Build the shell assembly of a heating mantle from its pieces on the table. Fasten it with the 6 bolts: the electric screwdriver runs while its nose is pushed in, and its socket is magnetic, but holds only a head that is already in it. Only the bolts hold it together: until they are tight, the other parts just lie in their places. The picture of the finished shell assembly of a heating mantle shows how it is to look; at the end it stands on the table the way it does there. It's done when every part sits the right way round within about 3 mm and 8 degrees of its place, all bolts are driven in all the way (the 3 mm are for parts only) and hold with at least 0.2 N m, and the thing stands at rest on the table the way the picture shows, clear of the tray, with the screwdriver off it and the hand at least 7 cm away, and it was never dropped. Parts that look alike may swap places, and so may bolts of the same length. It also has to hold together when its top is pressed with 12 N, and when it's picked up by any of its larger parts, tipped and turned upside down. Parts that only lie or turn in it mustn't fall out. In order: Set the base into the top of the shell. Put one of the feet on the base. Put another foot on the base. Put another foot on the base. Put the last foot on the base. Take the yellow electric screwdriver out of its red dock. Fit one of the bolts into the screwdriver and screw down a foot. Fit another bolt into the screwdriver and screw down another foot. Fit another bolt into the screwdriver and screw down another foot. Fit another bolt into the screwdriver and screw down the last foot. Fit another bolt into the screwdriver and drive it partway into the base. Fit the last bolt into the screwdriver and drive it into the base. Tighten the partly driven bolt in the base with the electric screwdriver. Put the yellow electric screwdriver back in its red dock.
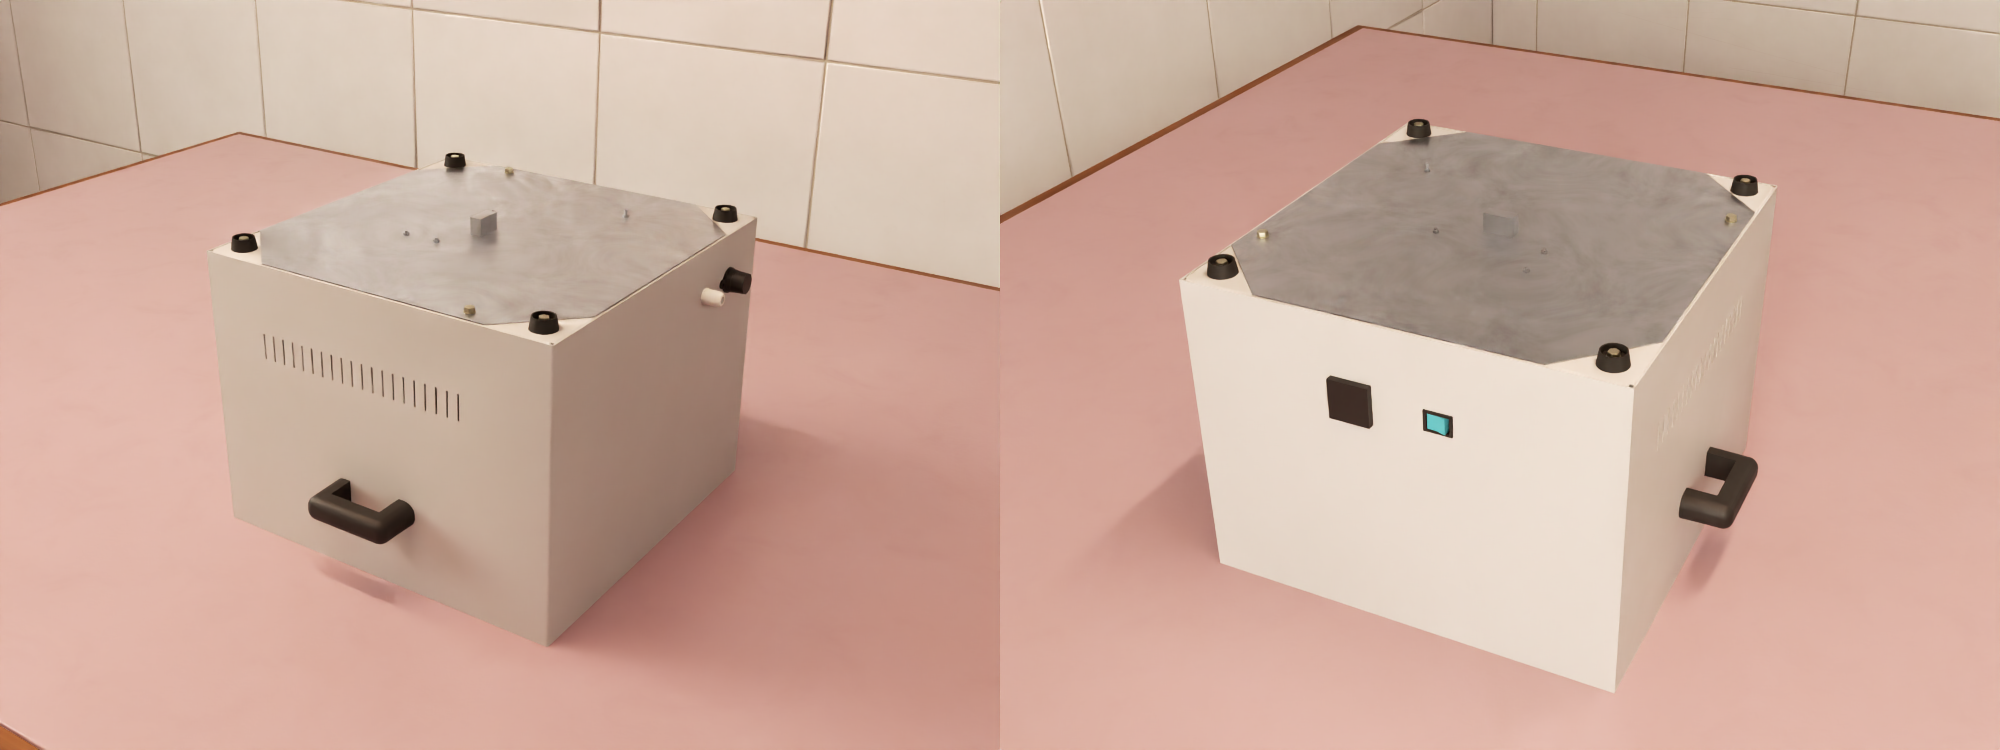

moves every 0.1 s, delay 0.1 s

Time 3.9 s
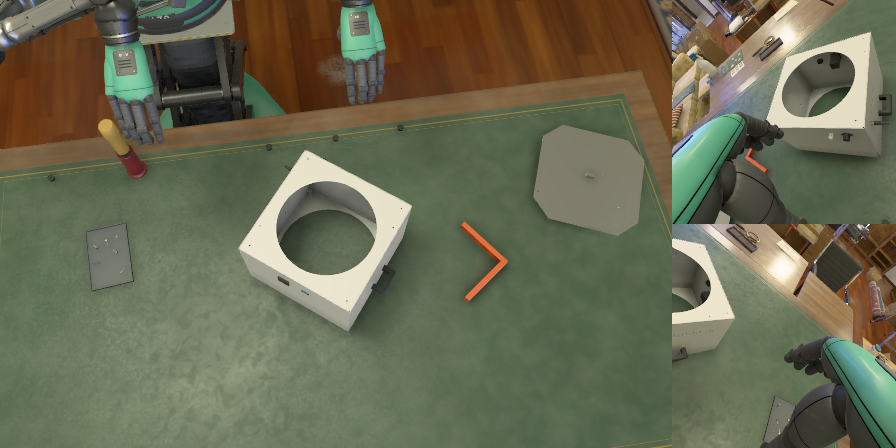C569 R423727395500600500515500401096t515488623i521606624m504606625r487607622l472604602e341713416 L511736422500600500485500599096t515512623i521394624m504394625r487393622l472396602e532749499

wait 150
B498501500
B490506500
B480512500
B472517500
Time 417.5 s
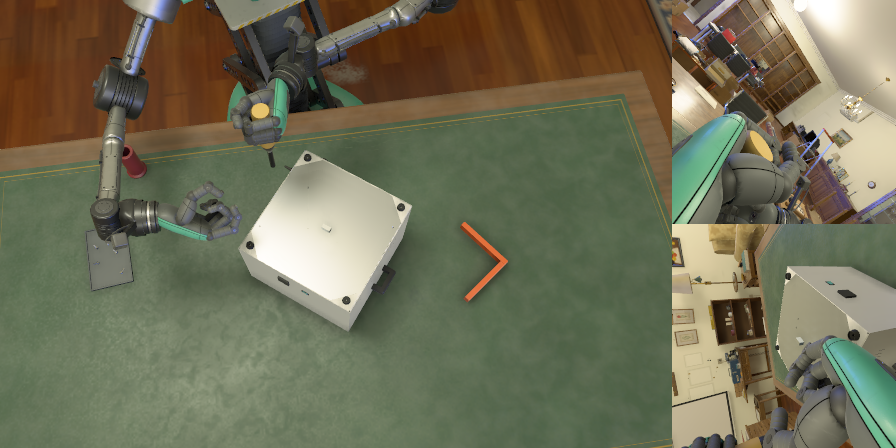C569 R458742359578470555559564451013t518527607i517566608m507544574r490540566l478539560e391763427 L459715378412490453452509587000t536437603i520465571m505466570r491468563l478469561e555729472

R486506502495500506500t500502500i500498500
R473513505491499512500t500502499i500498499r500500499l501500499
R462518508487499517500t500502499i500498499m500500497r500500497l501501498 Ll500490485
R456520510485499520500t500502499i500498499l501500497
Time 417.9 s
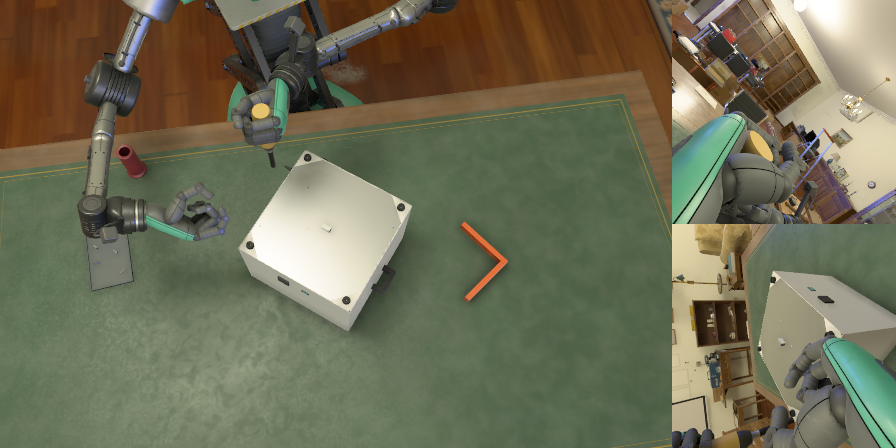C569 R448748361581489558549566444010t518529606i518565607m507544573r490541565l479539559e384759429 L459715378412490453452509587000t536437603i520465571m505466570r491468563l478469561e555729472

R455521510485499520500m500500497r500500497
R455522510485498520500i500499500m500500497r500500497l500500498
R455522509484498520500t500501500i500499500r500501498
R456522508484498520500t500501500l500501499
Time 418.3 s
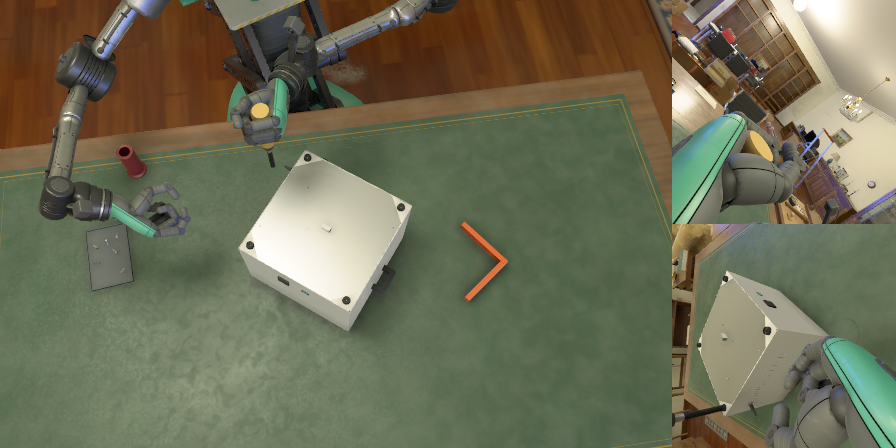C569 R428759364578525558532563429008t518531606i518563607m507544569r490541561l479539556e372754436 L459715378412490453452509587000t536437603i520465571m505466570r491468563l478469561e555729472

R457522508485499520500t500501500i500499500l500501499
R457522508485499520500t500501500i500499500r500500499
R456523509485498520500t500501500i500499500
R456522509485498520500t500501500i500499500 Ll500491484
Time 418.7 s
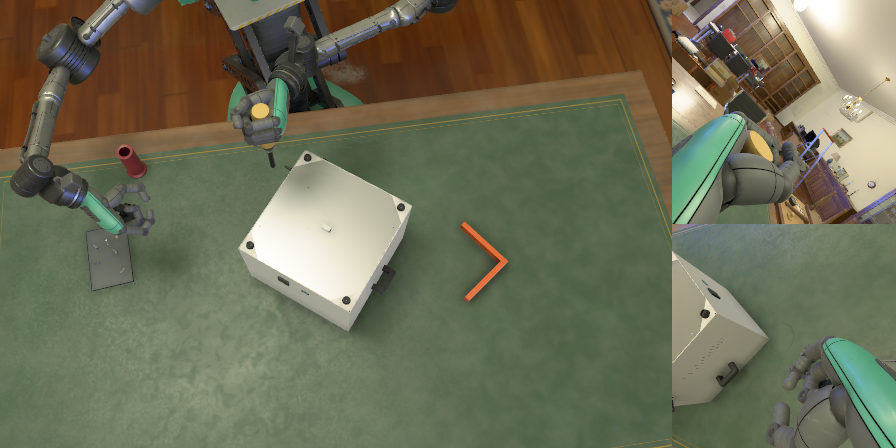C569 R409770367565558549516552416006t518532606i518562607m507544569r490541561l479540555e364752445 L459715378412490453452509587000t536437603i520465571m505466570r491468563l478469561e555729472

R456522509485499520500t500501500i500499500
R457523509485499521500t500501500i500499500
R458524510485499521500t500501500i500499500
R457524511485499520500t500501500i500499500
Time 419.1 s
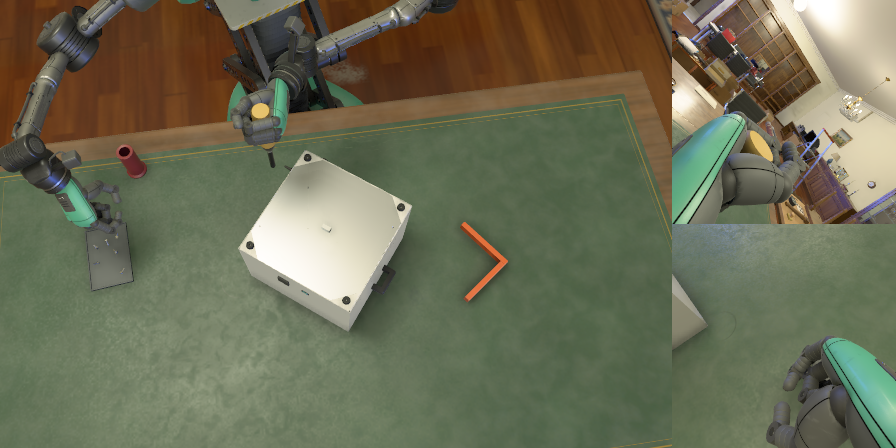C569 R390781370543584534505535407004t518533606i518561607m507544569r490541560l479540555e361757456 L459715378412490453452509587000t536437603i520465571m505466570r491468563l478469561e555729472

R456524512485499520500i500499500
R457526513485499520500t500501500i500499500
R459526513485499520500i500499500
R463524512486499518500t500501500i500499500
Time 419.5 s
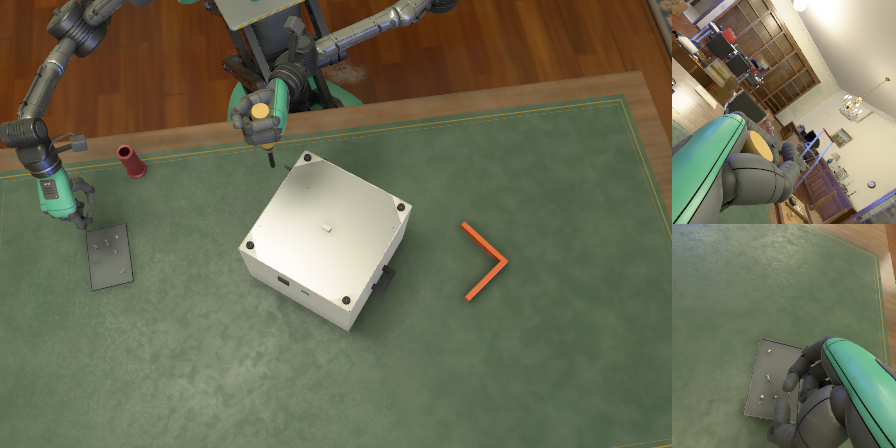C569 R371792373517598514499514401003t518534606i518560607m507544569r490541560l479540555e362764471 L459715378412490453452509587000t536437603i520465571m505466570r491468563l478469561e555729472

R468520510488499516500i500499500
R478515507492499511500t500501500i500499500
R487509503495500507500i500499500
R494504501t500501500i500499500
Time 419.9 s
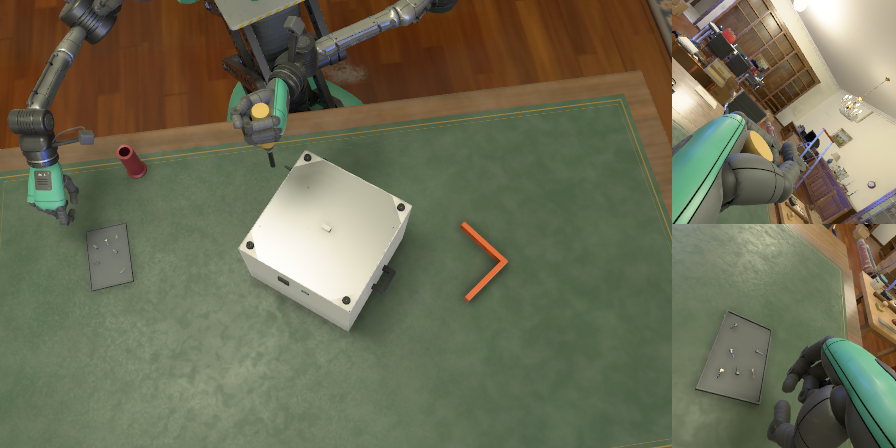C569 R360799375500600501499501400002t518535606i518559607m507544569r490541560l479540555e364768481 L459715378412490453452509587000t536437603i520465571m505466570r491468563l478469561e555729472

R499501501499500501500t500499501i500500501m499500506r500499506l500499505
hold
hold
R500500500
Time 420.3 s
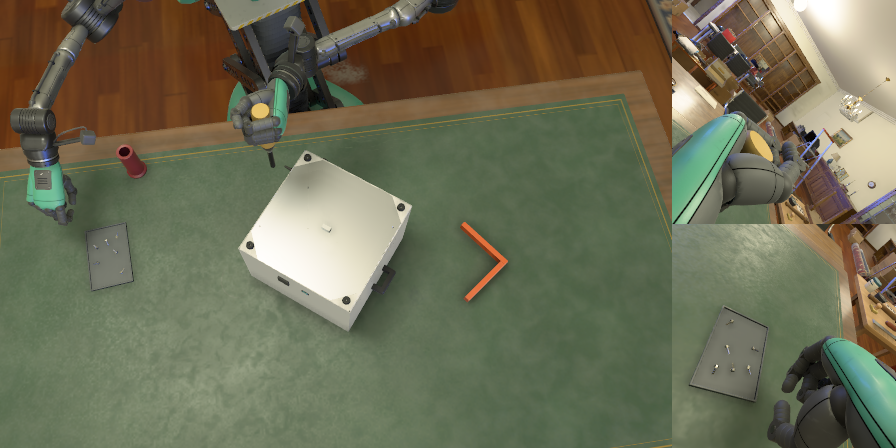C569 R359799376499600500499500400002t518534607i518559608m506543574r490540566l479539560e364768482 L459715378412490453452509587000t536437603i520465571m505466570r491468563l478469561e555729472

hold
hold
hold
Lm500489490
hold
hold
hold
hold
hold
hold
hold
hold
hold
hold
hold
Lm499489491
hold
hold
hold
Lm500489491
hold
hold
hold
hold
hold
hold
hold
Ll500491483
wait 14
Ll501490484
hold
Lr500491491
hold
hold
Ll500491484
hold
hold
hold
hold
hold
L500498501
R500498500 L501492501e501470499
R500497499 L504485501501500500500e501437501
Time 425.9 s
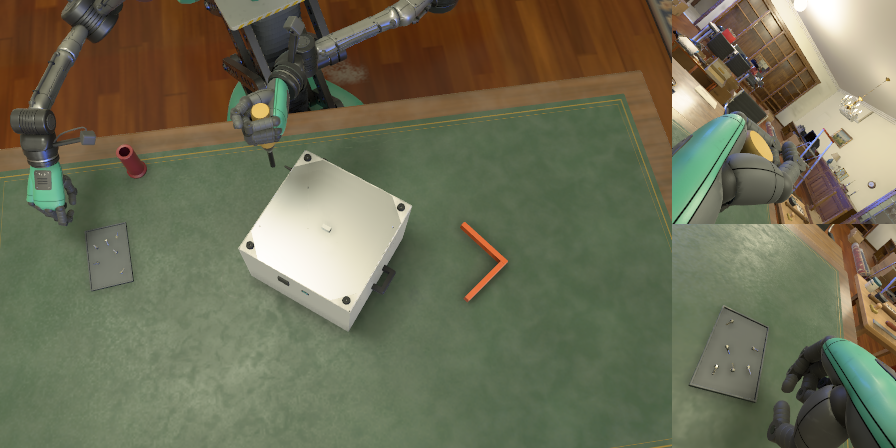C569 R359799376499600500499500400002t518534607i518559608m506544574r490540566l479539560e364768481 L459715378412490453452509587000t536437603i520465571m506466570r491468564l478469561e556726471

R500496498e497496497 L516482501503498502500l500491484e498411510
R500497497500499499500 L528483501504497504500e489401521
R500498495500498498500 L538480501505496506500e478402531
R501502494500498498500 L545479500506496507500e476420535
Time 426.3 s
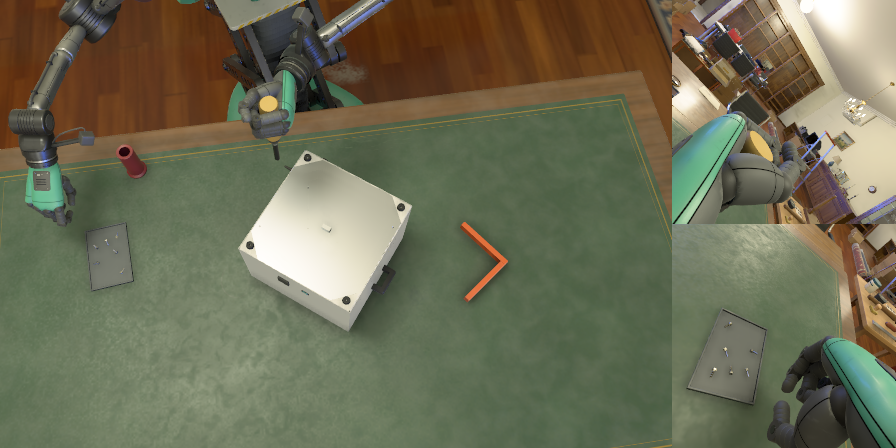C569 R359798374500600500500500400002t518534607i518559608m506544574r490540566l479539560e363767480 L467709379414487450449504586000t536437603i520465571m505466570r491468563l478469561e552689478

R501503492500497498500 L549477499506495508500e489448533
R501504492500497497500 L551479499507495508500e509475529
R501505493501497497500 L553483499507495508500e522491526
R502504492501497497500 L554485500507495508500
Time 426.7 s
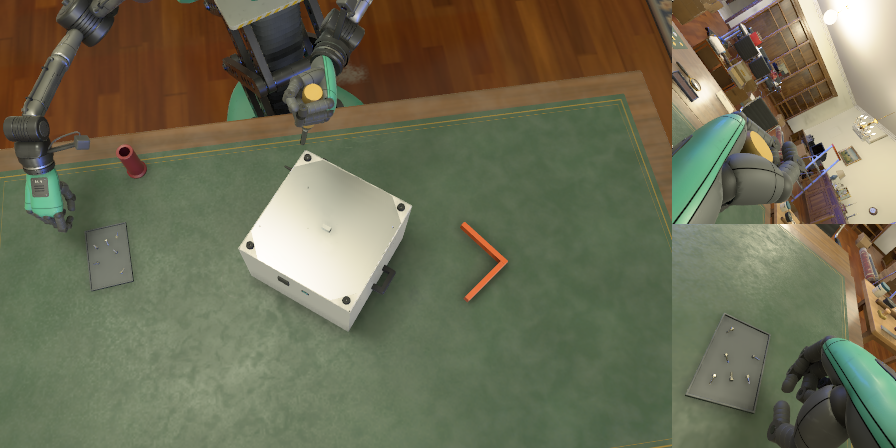C569 R360800371504600501504500400002t518534607i518559608m506544574r490540566l479539560e363767476 L488700379420481443444490582000t536437603i520465571m505466570r491467563l478469561e553675491

R501503492500496498500 L553487501507496508500
R500504492500497497500 L553490501507496508500e526503523
R500504492500497497500 L553492501506496508500
R500504492500497497500 L553494500506495508500r500491490
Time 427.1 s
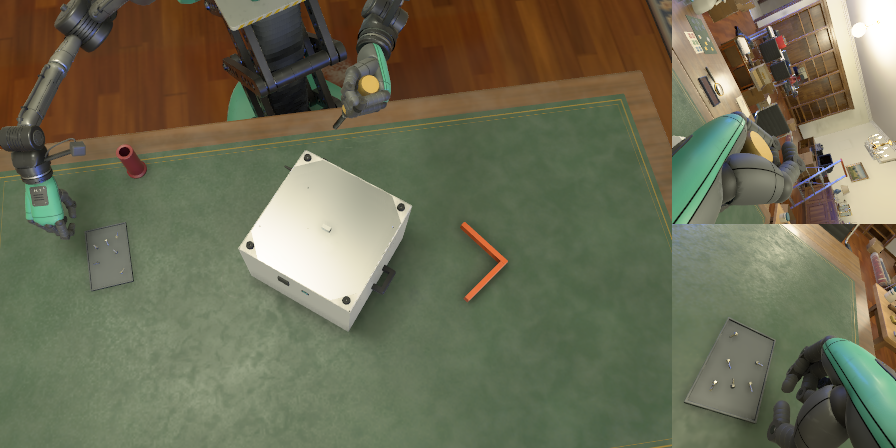C569 R361802368508600502509501400002t518534607i518559608m506544574r490540566l479539560e363765472 L511695379427477436441475577000t536437603i520465571m505466570r491467563l478469561e565676501

R500505492500497498500 L553499499506495508500
R501504492500497498500 L554500499506495508500
R501504492500497497500 L555505500507496508500
R501504492500497497500 L553511500507496508500e516514514
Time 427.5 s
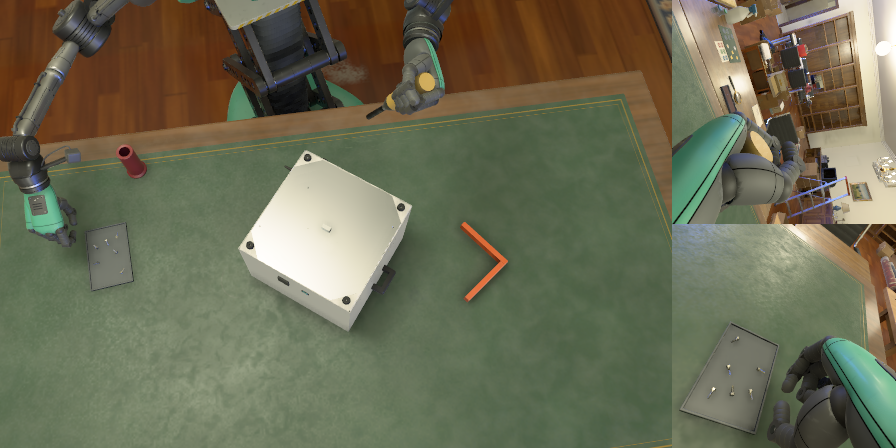C569 R361804364512599503513501401002t518534607i518559608m506544574r490540566l479539560e363765468 L533695379434474429440462570000t536437603i520465571m505466570r491468563l478469561e574682509

R501505493500497497500 L550518500506495508500m500490490e512512510
R501505493500497497500 L545525500507495508500r500491491
R501505492500496498500 L540531501507495509500
R500505491500496498500 L536539501507495509500l500490485
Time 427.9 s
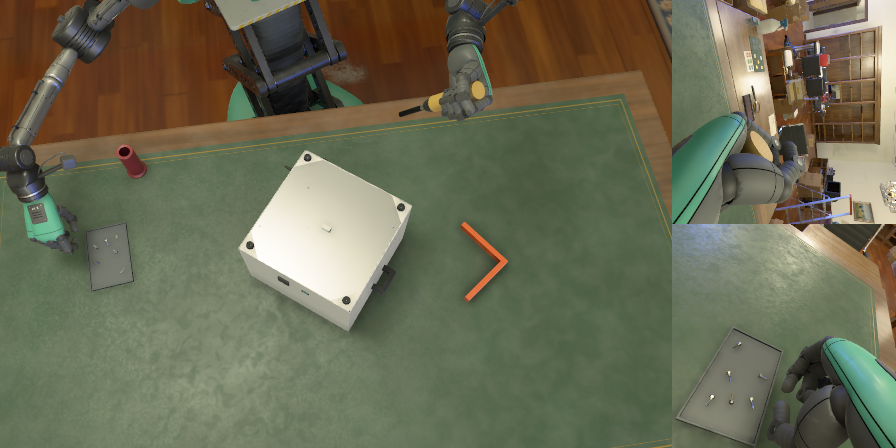C569 R362806361516599504518501402002t518534607i518559608m506544574r490540566l479539560e363764463 L554704379442473423441448562000t536437603i520465571m506466569r491468563l478469560e579689512

R500505492501497497500 L532544501506496508500
R500504492501497497500 L526546499506496508500m499489491
R501504492500497497500 L522549499507495509500
R500504492500497497500 L520549499507495509500
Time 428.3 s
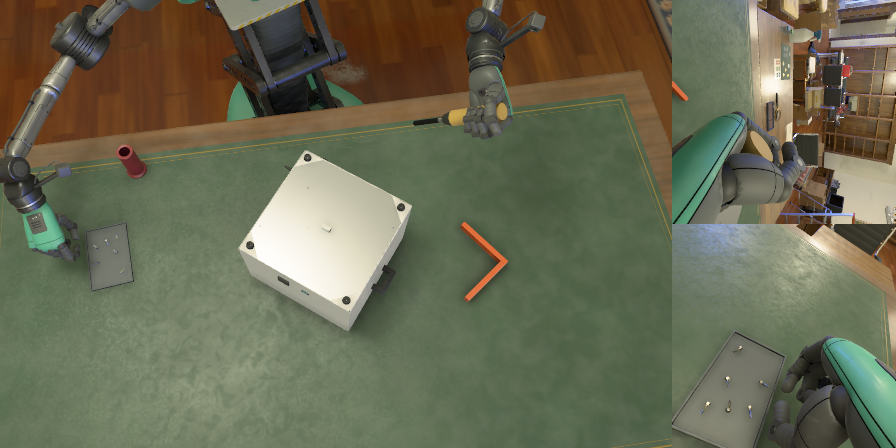C569 R362808357519598506523502403002t518534607i518559608m506544574r490540566l479539560e364763457 L567722379451472417445436554000t536437603i519465571m505466570r491468563l478469560e584700512

R500504492500497497500 L520550500507495509500i501492485
R500504492500497498500 L520549501507495508500
R500504492500497498500 L520550503507496508500
R500505492500497497500 L521549503507496509500e503526498
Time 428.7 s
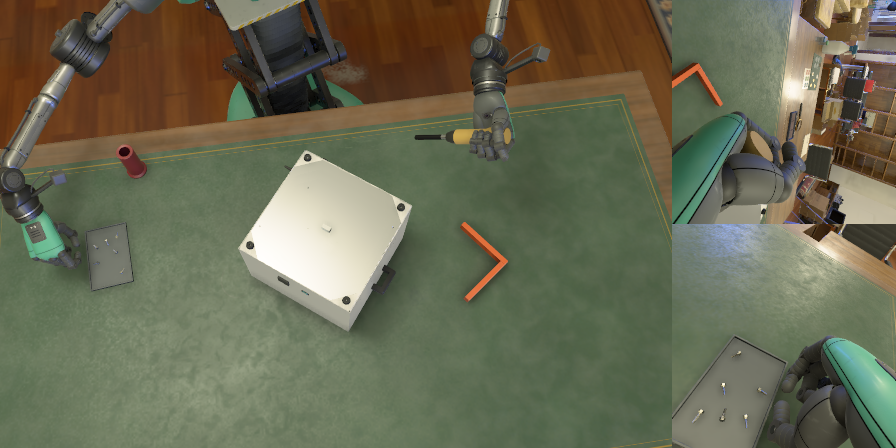C569 R362810354523597508528501404002t518534607i518559608m506544574r490540566l479539560e366761451 L576744379460474412450425544000t536437603i520465571m505466570r491468563l478469560e586712511

R501505492500497497500 L521549503507495509500m500489491
R501505492500497498500 L520548501507495509500l499490486
R501506493500497498500 L520549500507495509500
R500507494501497497500 L522549500507495509500
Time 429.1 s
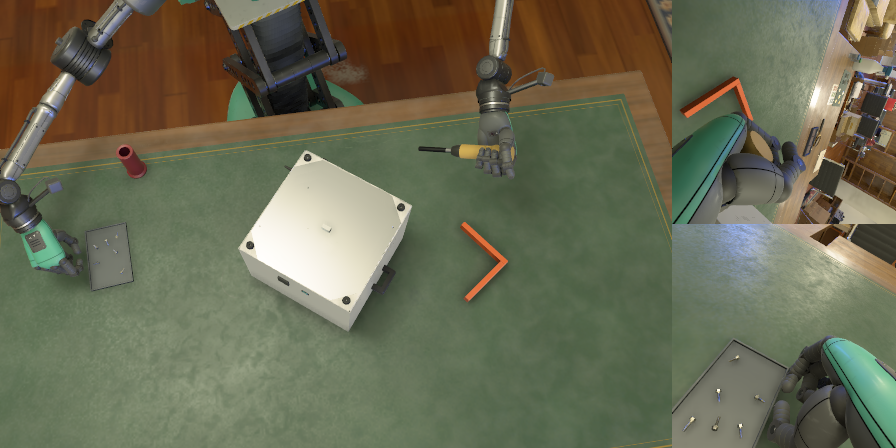C569 R363812351526596509532500405002t518534607i518559608m506544574r490540566l479539560e369760445 L585765379469478407458416534000t536437603i520465571m505466570r491468563l478469560e587724509

R500507495 L522547500507496508500
R500507497500499499500 L519543501506496507500
R500506499 L515535501505497506500i501492486r499491491
R499504500 L510524501504498505500
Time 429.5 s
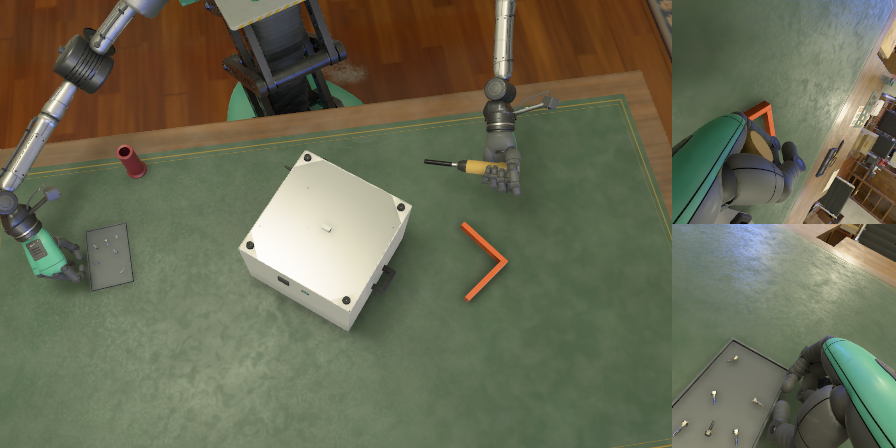C569 R363816349528595511535500406002t518534607i518559608m506544574r490540566l479539560e371759440 L593784379477482404466409525000t536437603i520465571m505466570r491468563l478469560e584738507

L506513500l500490486
L502505500501499501500
hold
hold
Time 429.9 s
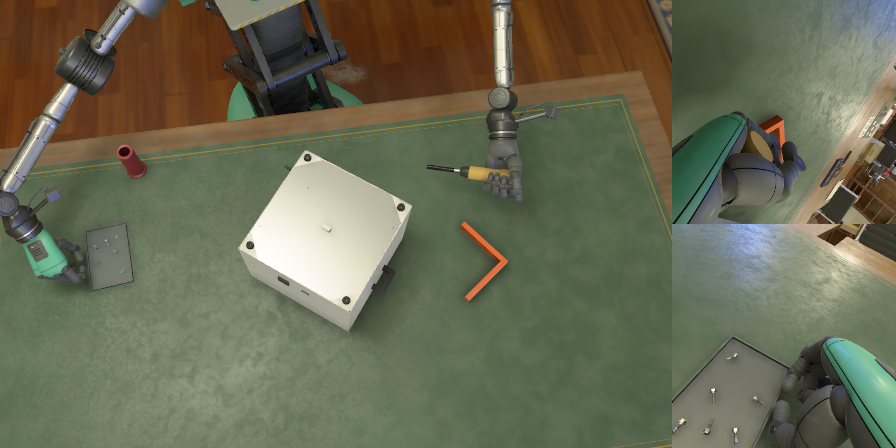C569 R363816349528595511535500406002t518534607i518559608m506544574r490540566l479539560e372759440 L596790379479483404469408523000t536437603i520464571m505466570r491468563l478469560e583741507

L500499501501500501500
Lr500491492
hold
hold
